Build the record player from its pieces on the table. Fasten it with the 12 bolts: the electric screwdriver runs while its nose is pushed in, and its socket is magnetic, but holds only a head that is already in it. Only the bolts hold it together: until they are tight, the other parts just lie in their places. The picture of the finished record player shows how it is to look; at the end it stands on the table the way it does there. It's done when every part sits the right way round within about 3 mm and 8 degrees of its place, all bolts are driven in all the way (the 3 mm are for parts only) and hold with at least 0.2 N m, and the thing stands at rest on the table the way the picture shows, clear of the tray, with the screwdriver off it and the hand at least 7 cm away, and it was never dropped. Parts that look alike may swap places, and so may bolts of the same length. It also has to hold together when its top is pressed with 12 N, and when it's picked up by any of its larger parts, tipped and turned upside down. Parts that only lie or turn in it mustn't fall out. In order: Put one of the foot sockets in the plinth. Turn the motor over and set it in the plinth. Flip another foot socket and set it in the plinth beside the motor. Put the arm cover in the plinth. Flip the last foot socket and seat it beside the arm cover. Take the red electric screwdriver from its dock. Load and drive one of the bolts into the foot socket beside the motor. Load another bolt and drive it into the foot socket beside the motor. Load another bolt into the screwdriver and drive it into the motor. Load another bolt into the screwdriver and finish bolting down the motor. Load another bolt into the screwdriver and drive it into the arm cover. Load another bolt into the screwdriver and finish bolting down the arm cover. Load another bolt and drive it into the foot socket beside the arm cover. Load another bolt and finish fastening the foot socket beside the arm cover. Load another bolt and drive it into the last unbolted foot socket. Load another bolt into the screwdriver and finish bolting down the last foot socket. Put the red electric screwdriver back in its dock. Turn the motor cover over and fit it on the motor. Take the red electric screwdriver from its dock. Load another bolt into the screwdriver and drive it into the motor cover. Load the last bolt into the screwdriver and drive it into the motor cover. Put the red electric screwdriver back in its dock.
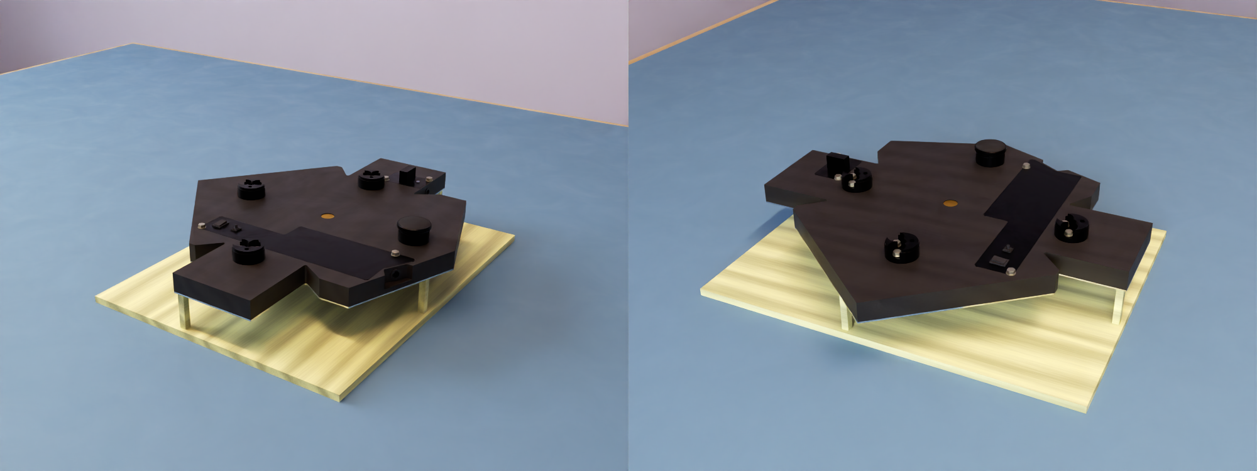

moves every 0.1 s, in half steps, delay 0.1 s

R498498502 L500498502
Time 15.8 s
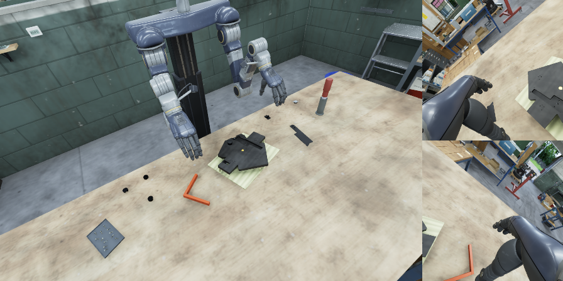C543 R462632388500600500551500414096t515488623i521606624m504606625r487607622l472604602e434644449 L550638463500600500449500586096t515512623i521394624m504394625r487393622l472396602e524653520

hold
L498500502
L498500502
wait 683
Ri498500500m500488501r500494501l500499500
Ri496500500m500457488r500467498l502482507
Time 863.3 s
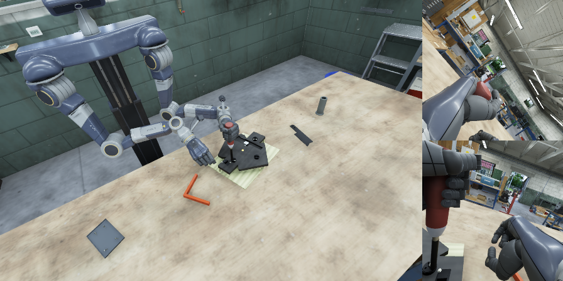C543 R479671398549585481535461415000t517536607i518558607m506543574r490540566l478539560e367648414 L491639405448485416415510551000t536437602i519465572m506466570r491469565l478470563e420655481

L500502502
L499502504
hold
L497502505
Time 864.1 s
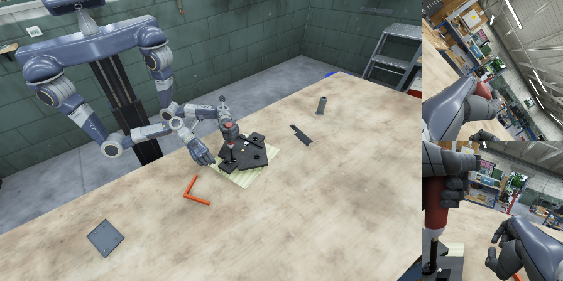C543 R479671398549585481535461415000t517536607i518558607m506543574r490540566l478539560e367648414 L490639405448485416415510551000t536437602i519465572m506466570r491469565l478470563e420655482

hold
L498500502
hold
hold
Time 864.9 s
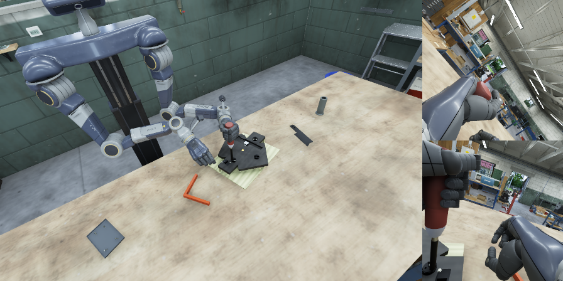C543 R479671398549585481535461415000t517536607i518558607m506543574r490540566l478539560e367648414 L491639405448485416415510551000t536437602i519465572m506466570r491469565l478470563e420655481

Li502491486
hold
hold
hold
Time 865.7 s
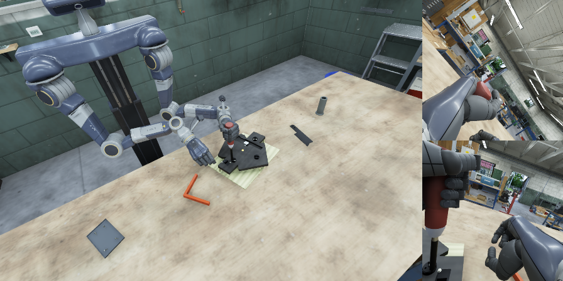C543 R479671398549585481535461415000t517536607i518558607m506543574r490540566l478539560e367648414 L491640405448485416415510551000t536437602i520465572m506466571r491469565l478470563e420655481

hold
Li501491485
L496504501
L498506500
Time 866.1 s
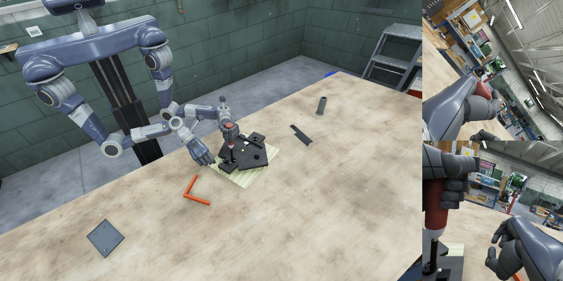C543 R479671398549585481535461415000t517536607i518558607m506543574r490540566l478539560e367648414 L491640405448485416415510551000t536437602i520465572m506466570r491469565l478470563e420655481

L498506500496500503500
Lr498488488
hold
hold
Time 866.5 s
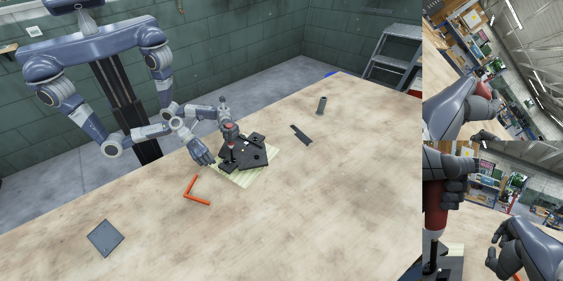C543 R479671398549585481535461415000t517536607i518558607m506543574r490540566l478539560e367648414 L491640405448485416415510551000t536437602i520465572m506466570r491469565l478470563e420655481

hold
hold
hold
L496506501
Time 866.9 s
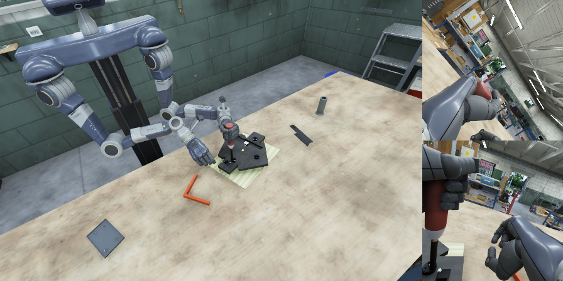C543 R479671398549585481535461415000t517536607i518558607m506543574r490540566l478539560e367648414 L491640405448485416415510551000t536437602i520465572m506466570r491469565l478470563e420655481

hold
hold
hold
L498506500
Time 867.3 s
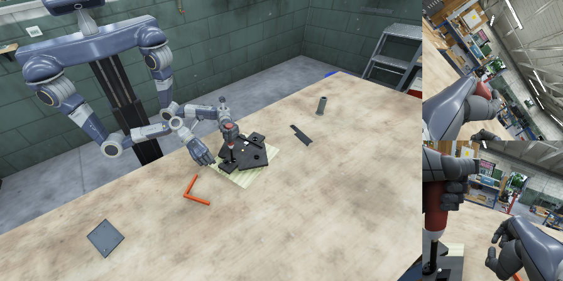C543 R479671398549585481535461415000t517536607i518558607m506543574r490540566l478539560e367648414 L491640405448485416415510551000t536437602i520465572m506466570r491469565l478470563e420655482

hold
Lr499487489
hold
Ll500491484
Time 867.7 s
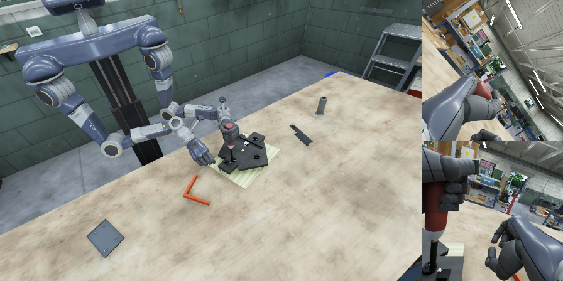C543 R479671398549585481535461415000t517536607i518558607m506543574r490540566l478539560e367648414 L491641405448485416415510551000t536437602i520465572m506466570r491469565l478470563e420655481

L498506500
hold
hold
hold
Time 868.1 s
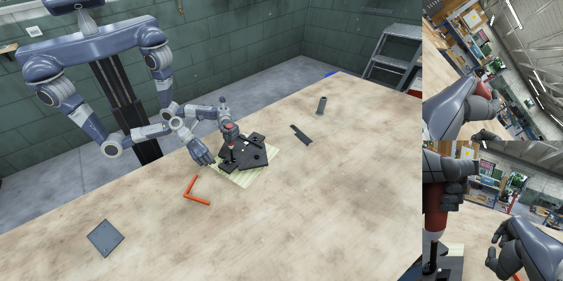C543 R479671398549585481535461415000t517536607i518558607m506543574r490540566l478539560e367648414 L491641405448485416415510551000t536437602i520465572m506466570r491469565l478470563e420655481

L498506500
hold
L496506501
hold
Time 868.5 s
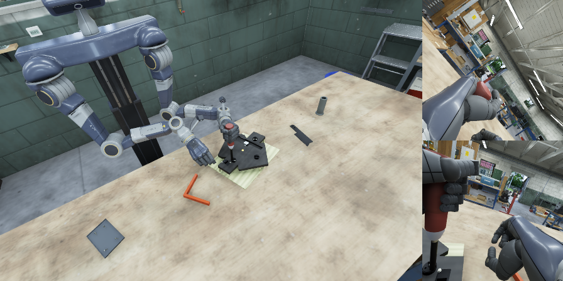C543 R479671398549585481535461415000t517536607i518558607m506543574r490540566l478539560e367648414 L491641405448485416415510551000t536437602i520465572m506466570r491469565l478470563e420655481

hold
R496498501t500497500i499503501 L498506500
R485498496500498500500
R470500490500494502500
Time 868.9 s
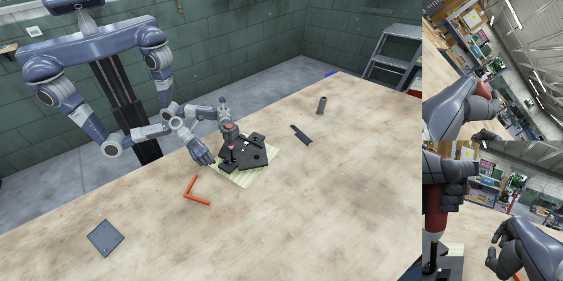C543 R479671398549585482535461415002t517535606i518560608m506543574r490540566l478539560e366648414 L491641405448485416415510551000t536437602i520465572m506466570r491469565l478470563e420655481

R450502479500490502500i500501500
R433500467501488504500 Lm499487489r498487488
R414500462501486504500 L496506501
R401498462503484504500
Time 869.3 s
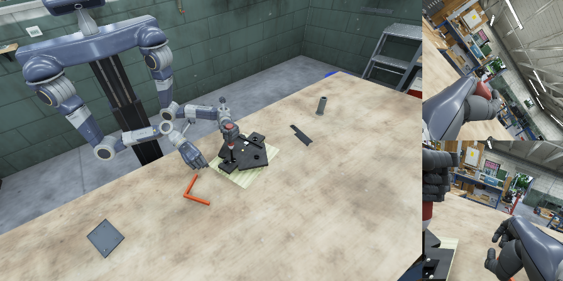C543 R467671393548586486542463418004t517533607i518561608m506543574r490540566l478539560e350654416 L491641405448485416415510551000t536437602i520465572m505466571r491469565l478470563e420655481

R399496460503482506500
R403494458501482506500 L498506500
R404498455501482504500
R404500455501482506500
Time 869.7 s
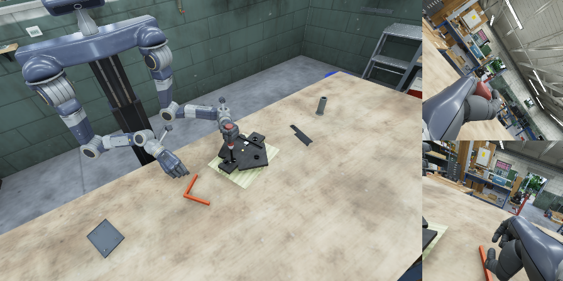C543 R445671384547588494554466423004t517533607i518561608m506543574r490540566l478539560e330655428 L490641405448485416415510551000t536437602i520465572m505466571r491469565l478470563e421655481

R407502457501482506500 L498506500m500488488
R407502459501482506500 Li502491484l501491484
R407498461501482506500
R408496465501482506500
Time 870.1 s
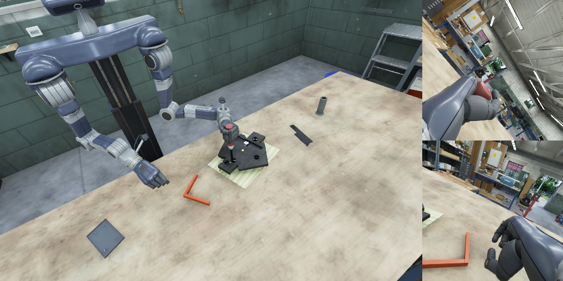C543 R424671374543590500565469431004t517533607i518561608m506543574r490540566l478539560e324653439 L490641405448485416414510551000t536437602i520465572m505466570r491469565l479470563e420655482

R408498465501482506500 L498508500
R408500465501482506500
R408500465501480506500
R408502463501480506500
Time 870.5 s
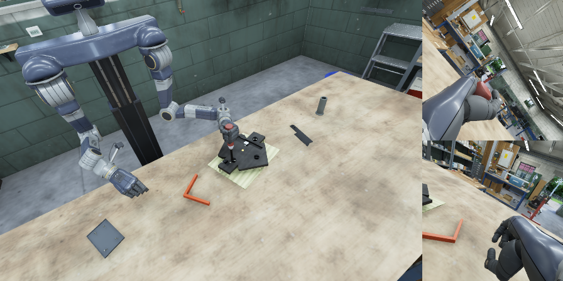C543 R403671367539592506575472440004t517533607i518561608m506543574r490540566l478539560e326653441 L490641405448485416415511551000t536437602i520465572m505466570r491469565l479470563e420655481

R410504463503480506500
R414508462503478506500
R416524464503472510500 Ll500491485
R418540468504466512500
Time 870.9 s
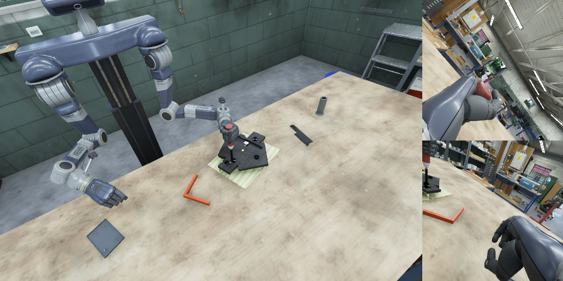C543 R383672359534593513585475453004t517533607i518561608m506543574r490540566l478539560e336655432 L490641405448485416415511551000t536437602i520465572m505466570r491469565l479470563e420655481

R427558470504462514500
R435570471504456516500
R439574471504452516500 Li501491484
R443572472504454516500
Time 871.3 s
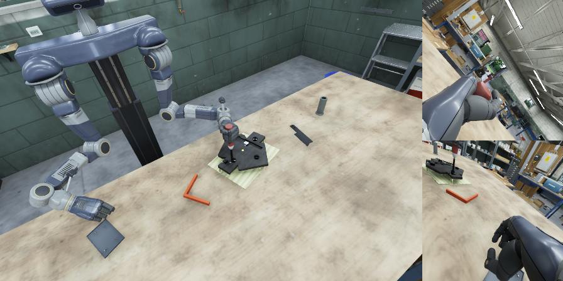C543 R366686352520595524597485480004t517533607i518561608m506543574r490540566l478539560e344654412 L490641405448485416415510551000t536437602i520465572m505466570r491469565l478470563e420655481

R450564479502458514500
R457554484502466512500
R468540489501476510500 Lr499487489
R479524493499484506500
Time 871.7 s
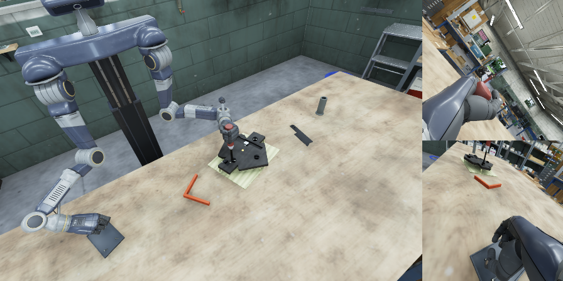C543 R355700348504595530599493508004t517533607i518561608m506543574r490540566l478539560e343650399 L490641405448486416415510551000t536437602i519465572m505466570r491469565l478470563e420655481

R492510497
hold
L500506502
Lm500488488
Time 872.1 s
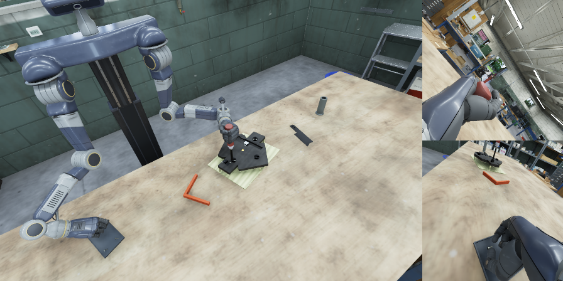C543 R353702347501596530599495513004t517533607i518561608m506543574r490540566l478539560e342650398 L490641405448485416415510551000t536437602i519465572m505466570r491469565l478470563e420655481

R500500502 L500508502
hold
hold
hold
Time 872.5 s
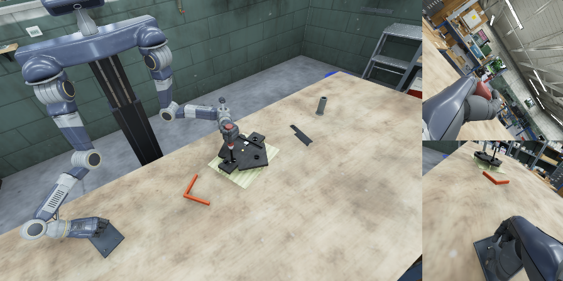C543 R353702347501596529599495513004t517533607i518561608m506543574r490540566l478539560e342650398 L490641405448485416415510551000t536437602i519465572m506466570r491469565l478470563e420655481

hold
hold
hold
hold
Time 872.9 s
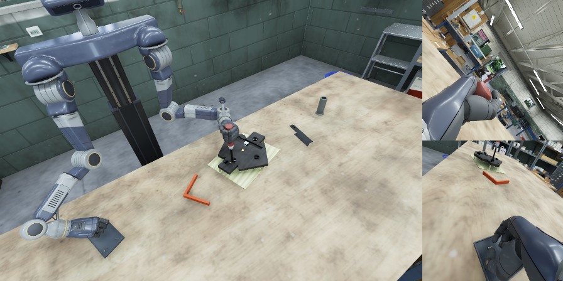C543 R353702347501596530599495513004t517533607i518561608m506543574r490540566l478539560e342650398 L490641405448485416415510551000t536437602i520465572m506466570r491469565l478470563e420655481

hold
hold
hold
hold
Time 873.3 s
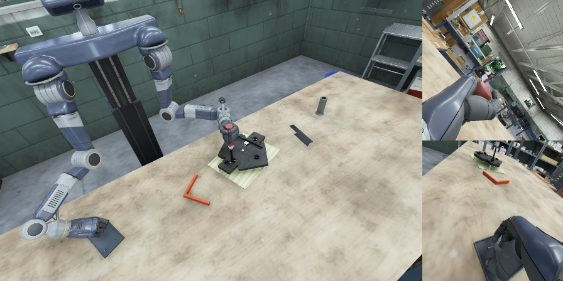C543 R353702347501596530599495513004t517533607i518561608m506543574r490540566l478539560e342650398 L490641405448485416415510551000t536437602i520465572m506466570r491469565l478470563e421655481

hold
hold
hold
R502504500
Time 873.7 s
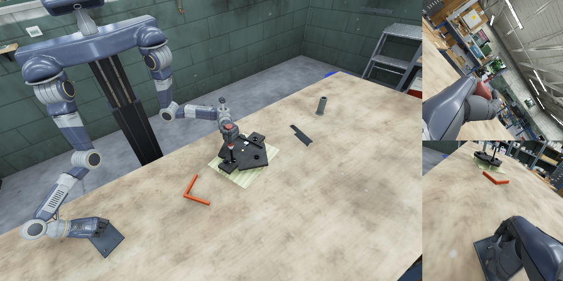C543 R353702347501596530599495513004t517533607i518561608m506543574r490540566l478539560e342650398 L490641405448485416415510551000t536437602i520465572m506466570r491469565l478470563e421655481

R502512498500498500500
R502518498 Lr498487488
R504522499
R502516500
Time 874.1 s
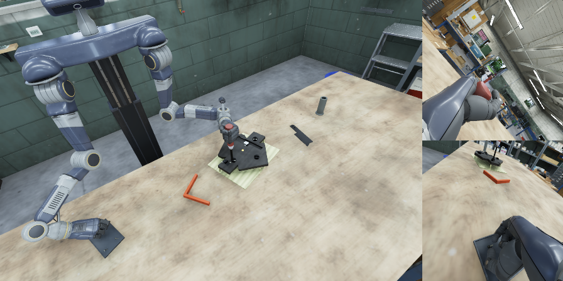C543 R353705346501595530599495513004t517533607i518561608m506543574r490540566l478539560e342649397 L490641405448485416415510551000t536437602i519465572m506466570r491469565l478470563e421655481

R500510500500500502500
hold
hold
hold
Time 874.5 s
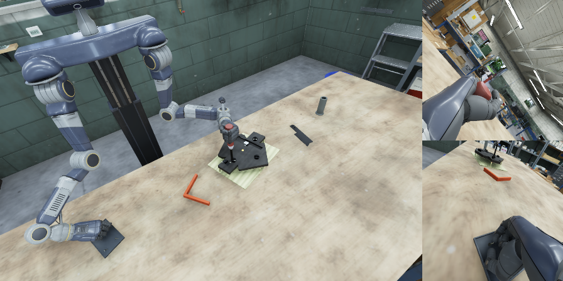C543 R353707346500595530599496514004t517533607i518561608m506543574r490540566l478539560e342649396 L490641405448485416415510551000t536437602i519465572m506466570r491469565l478470563e420655481

hold
hold
Ll499491485
Lm500487489
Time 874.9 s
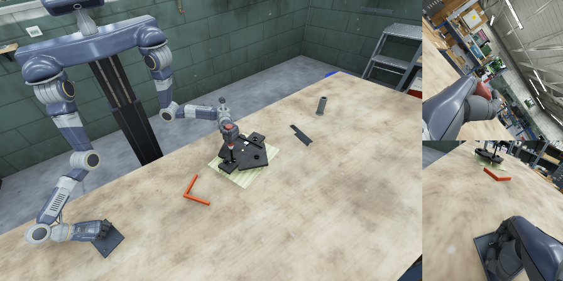C543 R353707346500595530599496514004t517533607i518561608m506543574r490540566l478539560e342649396 L490641405448485416415510551000t536437602i519465572m506466570r491469565l478470563e420655481

hold
Ll500491485
hold
hold
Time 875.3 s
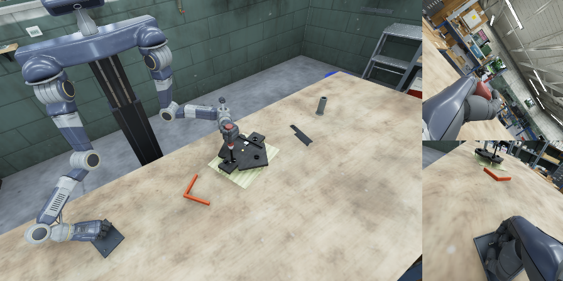C543 R353707346500595530599496514004t517533607i518561608m506543574r490540566l478539560e342649396 L490641405448485416415510551000t536437602i519465572m506466571r491469565l478470562e421655481

hold
R502502502
hold
R500502502i499501501
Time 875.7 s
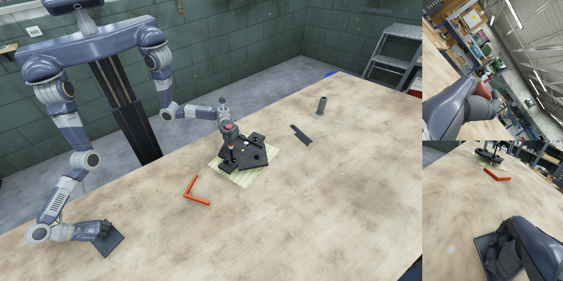C543 R353707346500595530599496514004t517533607i518561607m506543574r490540566l478539560e342649396 L490641405448485416415510551000t536437602i519465572m506466571r491469565l478470562e421655481

Ll501491485
Rt500502500i499500501
Rt500505500i500496501
Lm499488488
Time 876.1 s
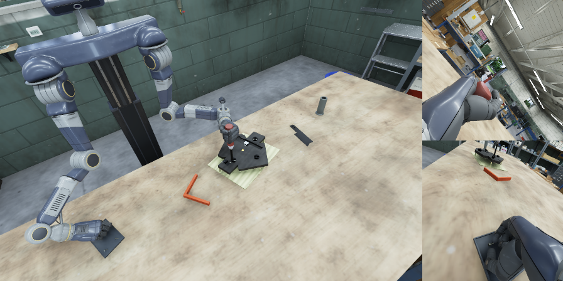C543 R353707346500595530599496514003t517534606i518560607m506543574r490540566l478539560e342649396 L490641405448485416415510551000t536437602i519465572m506466571r491469565l478470563e421655481

Ri500496501
Ri500496501 Li502491485
Rt500501500i500496501 Lr499487489
Rt500497500i500496501 L500506502
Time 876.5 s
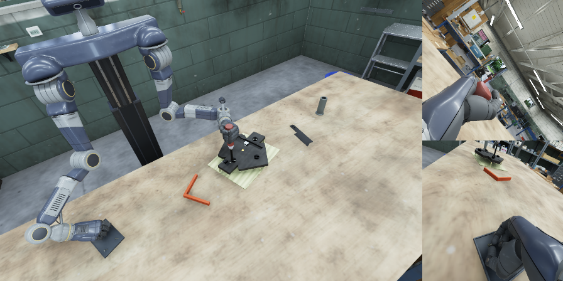C543 R353707346500595530599496514000t517538607i519555607m506543574r490540566l478539560e342649396 L490641405448485416415510551000t536437602i520465572m505466570r491469565l478470563e421655481

Rt500498499i500501500
Rt500503498i500498499m500500499r500500499l501500499
Rt501507497i501497498m500500497r500500497l501500497
R500498502t501506498
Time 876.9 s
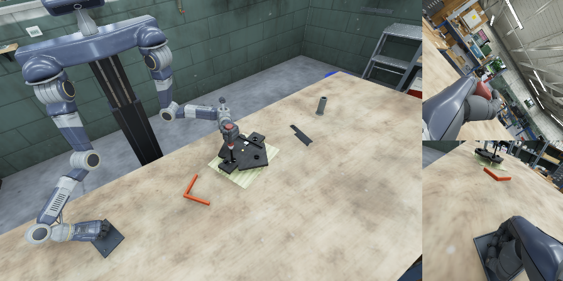C543 R353708346500595530599496514000t517538605i519552606m506543573r490540565l479539559e342649396 L490641405448485416415510551000t536437602i520465572m505466570r491469565l478470563e421655481

Rm500500497r500500497
Rm500500497r500500497l501501497
Rm500500497 Lm500488488
Rm500500497r500500497
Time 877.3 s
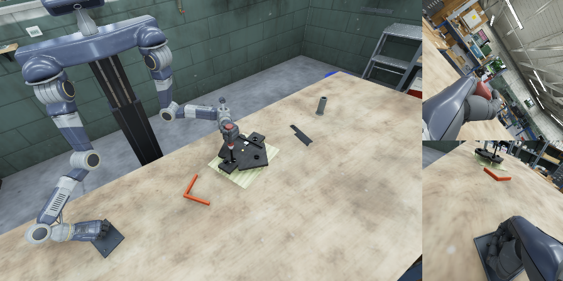C543 R353707346500595530599496514000t518540605i520551606m507543569r490540561l479539555e342649396 L490641405448485416415510551000t536437602i520465572m505466570r491469565l478470563e421655481

R500500500m500500497r500501497l500500498
Ri500497499m500500497l500500498
R500496500m500500497r500501497l500500498
R500490502r500501498l500501498 Ll500491485
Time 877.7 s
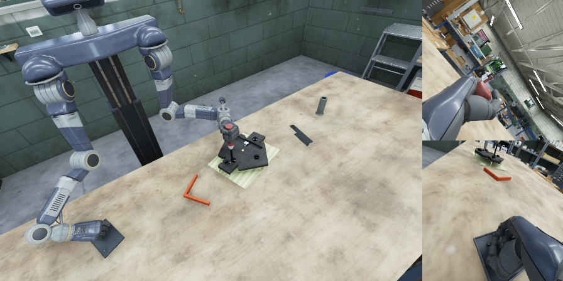C543 R353708346500595530599496514000t518540605i520551606m507543565r490541558l479540553e342649396 L490641405448485416415510551000t536437602i520465572m505466570r491469565l478470563e421655481

R500486502t500504499m500501498
R500486502r500501499l500501499 Lr498487488
R500490500m500501499r500501499l500501499 Li501491484
R500494500t501504498i501496499m500501499r500501499
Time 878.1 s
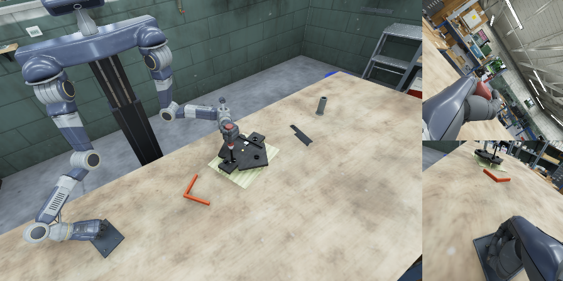C543 R353705346500595530599496513000t517540606i519551607m507544563r490541557l478541551e342649396 L490641405448485416415510551000t536437602i520465572m505466570r491469565l478470563e421655481

Rr500502499
hold
R500500502t501505498i500496498
hold
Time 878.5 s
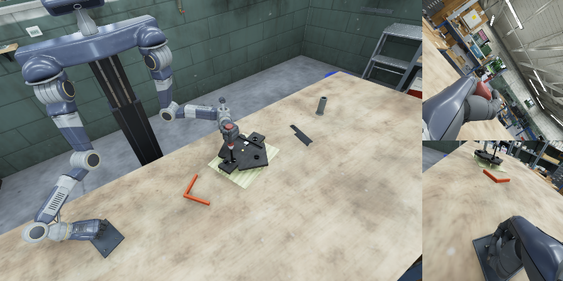C543 R353704346500595530599496514000t518540606i520550607m507545562r490543556l478542551e342649396 L490641405448485416415510551000t536437602i519465572m505466570r491469565l478470563e420655481

hold
hold
hold
Lm500487489
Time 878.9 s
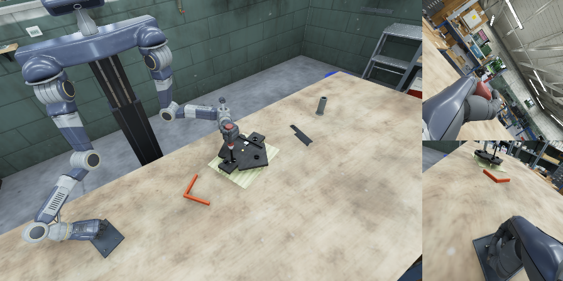C543 R353705346500595530599496514000t518540606i519550607m507545562r490543556l478542551e342649396 L490641405448485416415510551000t536437602i519465572m505466570r491469565l478470563e420655481

hold
hold
hold
hold
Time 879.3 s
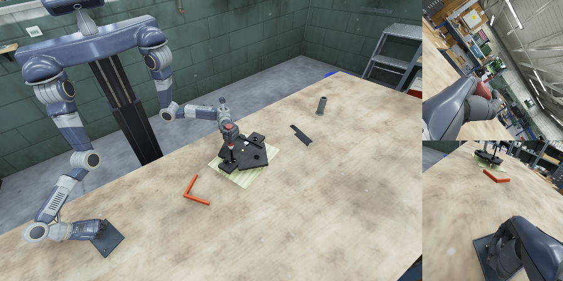C543 R353705346500595530599496514000t518540606i519550607m507545562r490543556l478542551e342649396 L490641405448485416415510551000t536437602i519465572m506466571r491469565l478470563e421655481

hold
hold
Lr499487489
hold
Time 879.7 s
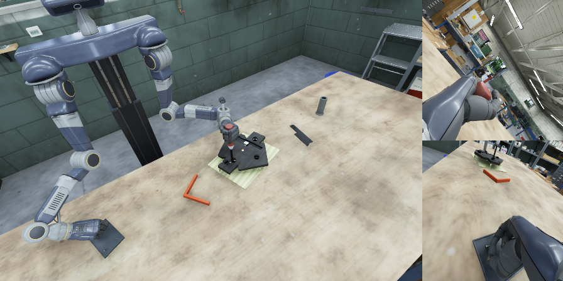C543 R353705346500595530599496514000t518540606i519550607m507545562r490543556l478542551e342649396 L490641405448485416415510551000t536437602i520465572m506466571r491469565l478470563e421655481

hold
hold
Lm500488488
hold
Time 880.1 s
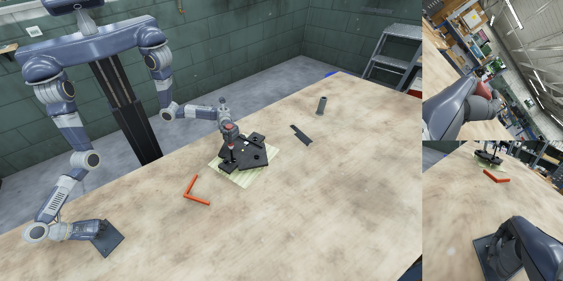C543 R353705346500595530599496514000t518540606i519550607m507545562r490543556l478542551e342649396 L490641405448485416415510551000t536437602i520465572m506466571r491469565l478470563e421655481

hold
hold
hold
Lr498487489
